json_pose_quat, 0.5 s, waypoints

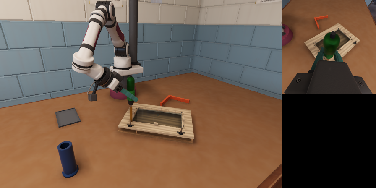R 354 -119 150, -3 74 -67, 100 4 0, 31. Camera 873 -397 426, -78 48 -40, 52 86 2
{"arm": {"position": [0.354, -0.119, 0.150], "rotation": [0.292, -0.634, -0.659, -0.280], "gripper": 0.031}}

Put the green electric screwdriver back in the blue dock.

{"arm": {"position": [0.351, -0.119, 0.150], "rotation": [0.293, -0.634, -0.658, -0.280], "gripper": 0.000}}
